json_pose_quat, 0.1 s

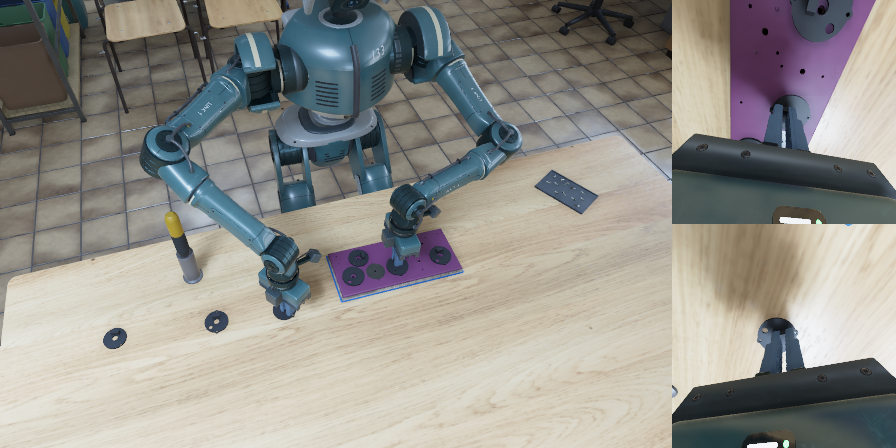R 479 -270 18, 0 0 -100, 82 58 0, 7. L 436 21 35, -1 0 -100, 100 -3 -1, 7. Base. Camera 1074 -352 1031, -61 20 -77, 31 95 1
{"right": {"position": [0.479, -0.270, 0.018], "rotation": [0.001, -0.460, -0.888, -0.002], "gripper": 0.007}, "left": {"position": [0.436, 0.021, 0.035], "rotation": [0.001, -0.719, -0.695, 0.003], "gripper": 0.007}, "base": [0.000, 0.000, 0.000]}

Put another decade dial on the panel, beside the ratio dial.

{"right": {"gripper": 0.000}, "left": {"position": [0.436, 0.021, 0.033], "rotation": [0.002, -0.719, -0.695, 0.004], "gripper": 0.000}}
